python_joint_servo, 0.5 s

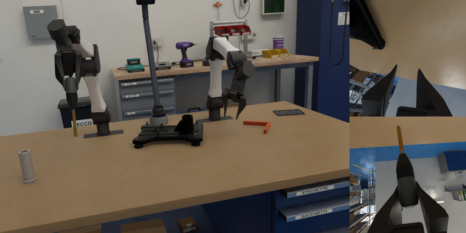R joints -16 19 50 59 71 -18, 529 -389 1083, 81 10 -57, -17 98 -6, 38. L joints 0 8 101 48 64 -25, 424 240 875, 36 -44 -82, 54 82 -20, 48. Camera 1686 -300 1251, -94 22 -26, 24 97 -6
right.servo_j([-0.275, 0.327, 0.864, 1.029, 1.244, -0.313])
right.gripper.move(0.038)
left.servo_j([0.003, 0.132, 1.760, 0.837, 1.116, -0.429])
left.gripper.move(0.048)

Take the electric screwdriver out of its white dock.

right.servo_j([-0.120, 0.198, 1.053, 0.984, 1.056, -0.488])
right.gripper.move(0.027)
left.servo_j([0.125, 0.115, 1.814, 0.595, 0.888, -0.647])
left.gripper.move(0.054)
